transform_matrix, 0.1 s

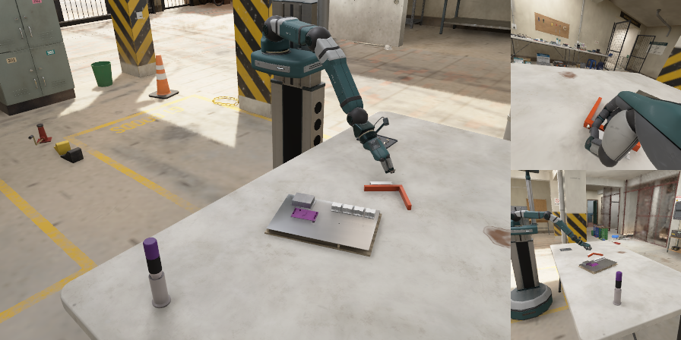R 297 742 48, -24 43 -87, 76 64 11, 0, tips 18 39 106, 19 51 108, 7 44 69. Base. Camera 1601 1333 815, -63 -61 -48, -68 73 -4
matrix: -0.607 0.759 -0.236 0.297 0.634 0.642 0.431 0.742 0.479 0.112 -0.871 0.048; gripper: 0.000; thumb: 0.018 0.039 0.106; index: 0.019 0.051 0.108; middle: 0.007 0.044 0.069
base: 0.000 0.000 0.000

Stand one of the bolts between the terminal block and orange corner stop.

matrix: -0.590 0.779 -0.213 0.331 0.646 0.613 0.454 0.753 0.485 0.130 -0.865 0.035; thumb: 0.018 0.040 0.106; index: 0.020 0.050 0.107
